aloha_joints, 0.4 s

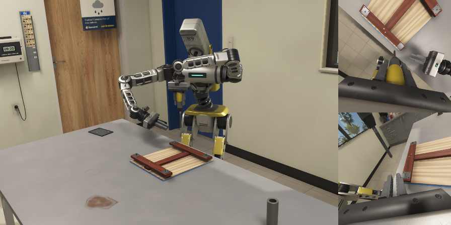R joints 80 55 -109 96 -12 42 -93, 431 -96 872, 0 93 -36, 97 -9 -23, 10. L joints 119 11 -107 84 -60 83 68, 440 1 1025, 1 0 -100, 1 -100 0, 34. Torso joints 365. Base. Camera 2179 682 1529, -88 -38 -29, -38 92 -5
[2.085, 0.189, -1.872, 1.472, -1.055, 1.448, 1.179, 0.31, 1.397, 0.952, -1.911, 1.668, -0.209, 0.730, -1.617, 0.09, 0.365, 0.000, 0.000, 0.000]

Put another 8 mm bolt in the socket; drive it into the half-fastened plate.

[2.032, 0.149, -1.900, 1.488, -1.096, 1.380, 1.221, 0.00, 1.663, 1.111, -2.178, 1.695, -0.374, 0.840, -1.162, 0.09, 0.367, 0.000, 0.000, 0.000]
